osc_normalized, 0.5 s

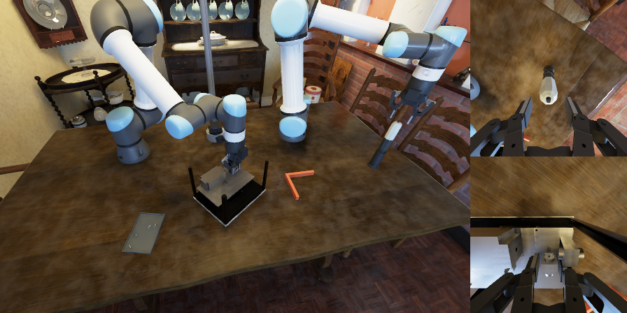R 346 35 850, 1 -1 -100, -56 83 -1, 29. L 378 697 1026, 0 0 -100, 87 50 0, 53. Camera 957 -89 1446, -74 15 -66, 20 98 0

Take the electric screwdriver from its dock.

[0.037, -0.026, 0.320, 0.003, -0.002, 0.042, 0.31, -0.001, 0.003, -0.347, -0.005, 0.003, 0.000, -0.23]
